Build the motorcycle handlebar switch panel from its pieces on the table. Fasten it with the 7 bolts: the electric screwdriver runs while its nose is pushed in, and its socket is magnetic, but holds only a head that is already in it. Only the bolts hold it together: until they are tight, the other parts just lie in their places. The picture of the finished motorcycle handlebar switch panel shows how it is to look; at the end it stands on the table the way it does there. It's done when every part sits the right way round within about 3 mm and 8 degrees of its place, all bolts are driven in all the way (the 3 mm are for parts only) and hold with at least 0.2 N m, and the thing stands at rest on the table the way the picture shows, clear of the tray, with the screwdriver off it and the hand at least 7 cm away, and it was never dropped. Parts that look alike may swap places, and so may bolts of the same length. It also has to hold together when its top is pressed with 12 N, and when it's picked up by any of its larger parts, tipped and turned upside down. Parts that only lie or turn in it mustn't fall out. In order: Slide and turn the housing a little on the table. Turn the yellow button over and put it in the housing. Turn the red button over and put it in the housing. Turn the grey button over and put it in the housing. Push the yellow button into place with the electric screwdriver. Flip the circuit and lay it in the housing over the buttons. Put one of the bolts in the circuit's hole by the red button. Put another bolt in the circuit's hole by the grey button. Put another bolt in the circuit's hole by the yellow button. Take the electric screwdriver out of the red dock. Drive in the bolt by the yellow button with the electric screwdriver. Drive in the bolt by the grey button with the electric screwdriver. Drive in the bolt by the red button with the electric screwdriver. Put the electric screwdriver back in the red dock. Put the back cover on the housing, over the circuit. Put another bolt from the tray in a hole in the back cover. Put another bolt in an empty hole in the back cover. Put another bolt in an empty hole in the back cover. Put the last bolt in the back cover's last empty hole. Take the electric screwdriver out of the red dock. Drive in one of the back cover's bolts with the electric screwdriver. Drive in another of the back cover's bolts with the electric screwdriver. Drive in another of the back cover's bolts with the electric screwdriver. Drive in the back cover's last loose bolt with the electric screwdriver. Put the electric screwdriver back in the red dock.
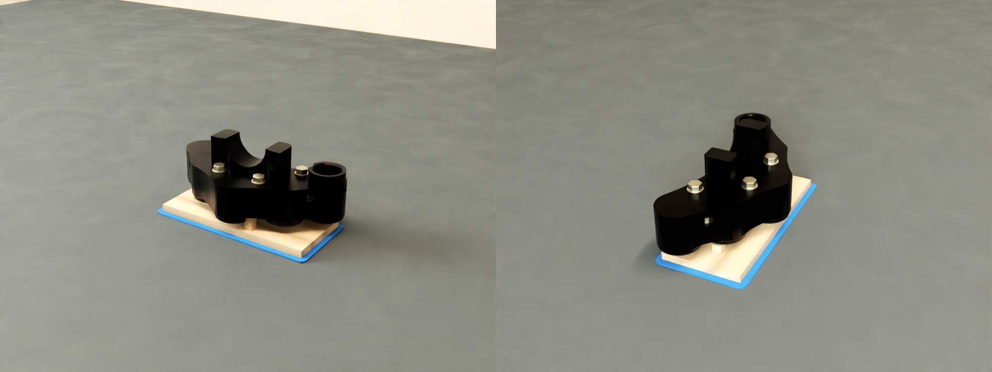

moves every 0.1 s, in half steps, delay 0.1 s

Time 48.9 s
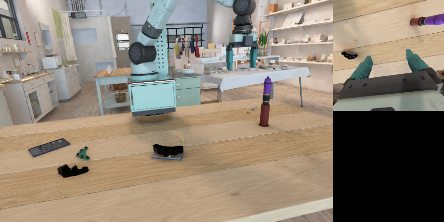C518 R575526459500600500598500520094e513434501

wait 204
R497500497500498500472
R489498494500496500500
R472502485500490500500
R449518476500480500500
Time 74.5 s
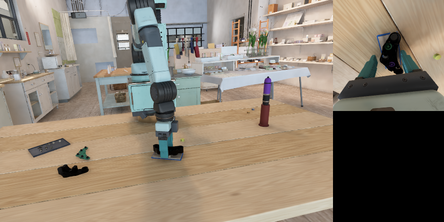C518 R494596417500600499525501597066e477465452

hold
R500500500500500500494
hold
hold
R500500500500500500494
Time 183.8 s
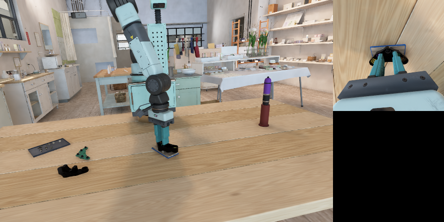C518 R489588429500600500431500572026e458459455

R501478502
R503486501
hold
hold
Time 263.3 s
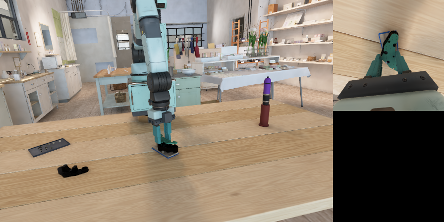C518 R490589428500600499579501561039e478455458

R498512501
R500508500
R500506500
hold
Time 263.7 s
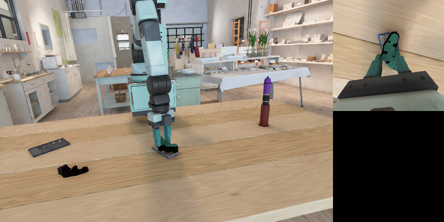C518 R490592428500600500579500561039e478457457

hold
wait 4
R500500500500500500509
hold
hold
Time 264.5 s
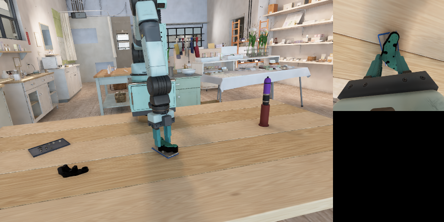C518 R490592428500600500579500561046e478457457

hold
hold
R498492501
R498484501
R500476500
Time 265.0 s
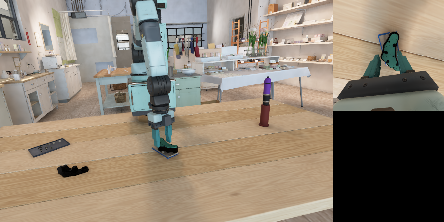C518 R490590428500600500579500561048e478456457

R500474500
R500480500
R499486498
R500494500
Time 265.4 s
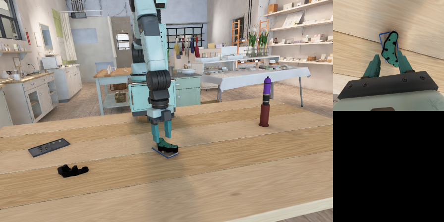C518 R490586428500600500579500561048e477453459

hold
hold
hold
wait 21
R500504500500500500503
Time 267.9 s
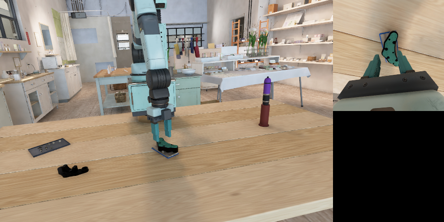C518 R490586428500600500579500561048e477453459

R500512500
R500518500
R502520499500500500497
R502518499
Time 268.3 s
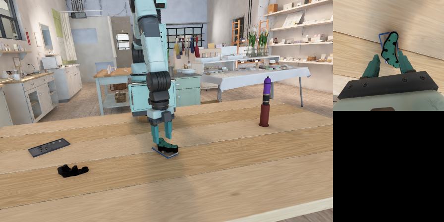C518 R490589428500600500579500561051e478455458

R500516500
R500514500
R499510498
R499506498
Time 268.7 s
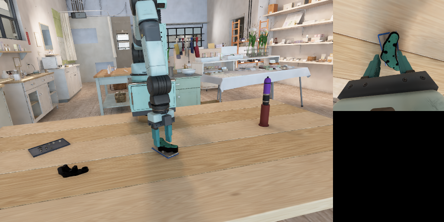C518 R490592428500600500579500561048e478457457

hold
R500500500500502500503
hold
R500500500500500500497
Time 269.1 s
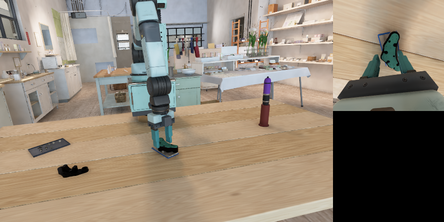C518 R490592428500600500580500560051e478458456

hold
hold
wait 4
R501500502500500500503
R501500502500500500497
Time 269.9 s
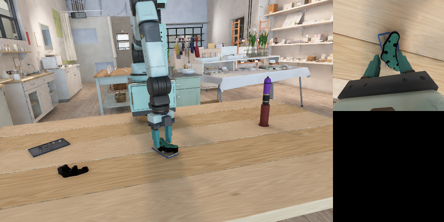C518 R490592428500600500580500560048e478458456

R500500500
R499500498500500500497
R500500500500500500497
hold
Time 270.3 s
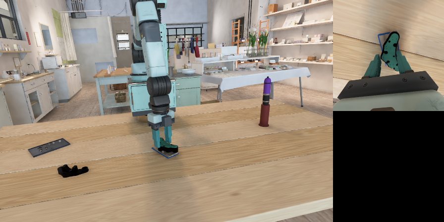C518 R490592428500600500580500560047e478458456

hold
R500500500500500500497
hold
R500500500500500500497
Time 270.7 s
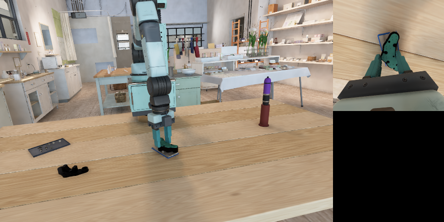C518 R490592428500600500580500560045e478458456

R500500500500500500497
hold
R500500500500500500497
R500500500500500500497
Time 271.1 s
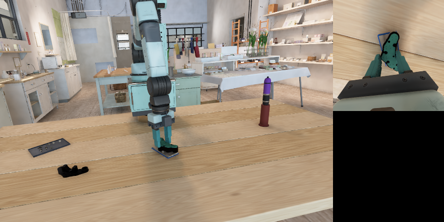C518 R490592428500600500580500560039e478458456

hold
R500500500500500500497
hold
hold
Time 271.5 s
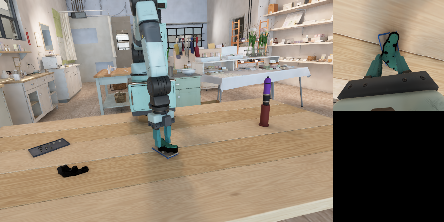C518 R490592428500600500580500560039e478458456

R500500500500500500496
R500500500500500500508
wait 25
R500498500
R498498501
hold
R499500498498500501500
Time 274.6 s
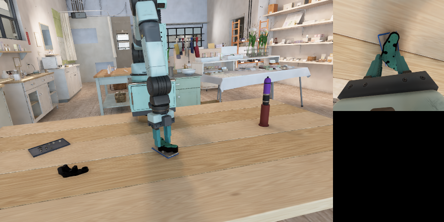C518 R489592428500600500580500560039e478457457

hold
hold
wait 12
R499500503
hold
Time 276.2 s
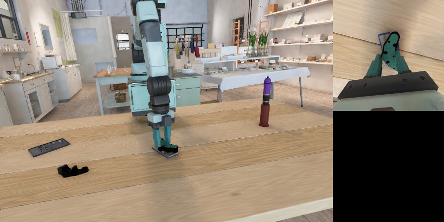C518 R489592428500600499580501560039e479457457

R500500500
hold
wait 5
R501498502502500499500
hold
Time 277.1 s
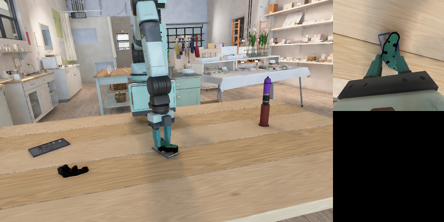C518 R489592428500600499580501560039e479457457

hold
hold
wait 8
R499500498
hold
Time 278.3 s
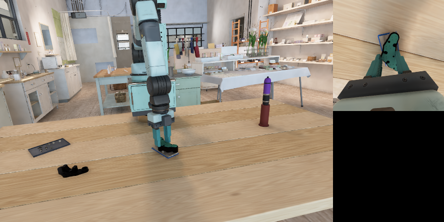C518 R490592428500600500580500560039e478457457

R500500500
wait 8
R500500500498502501500
hold
hold
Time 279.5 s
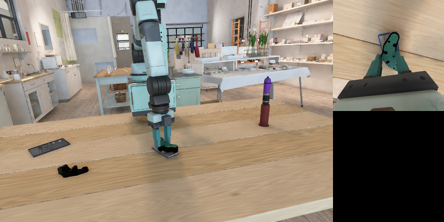C518 R489592428500600499580501560039e479457457

R500502500
hold
R500500500
hold
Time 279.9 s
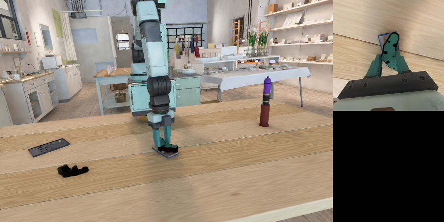C518 R489592428500600499580501560039e479457457

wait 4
R502498499
hold
R502500499500498500500
R500500500
R498500501
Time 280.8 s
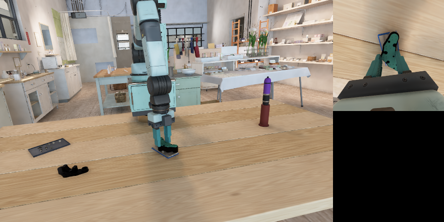C518 R490592428500600499580501560039e479457457

hold
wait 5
R502500499
hold
hold
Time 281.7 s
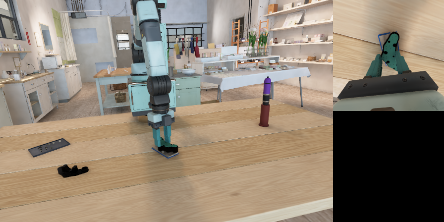C518 R490592428500600499580501560039e479457457

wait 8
R497500499502500499500
hold
hold
R501502502
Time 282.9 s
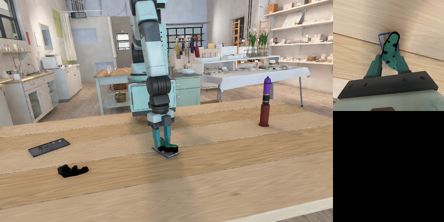C518 R489592428500600500580500560039e478457457

hold
hold
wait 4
R500500500500500500515
R500500500500500500509
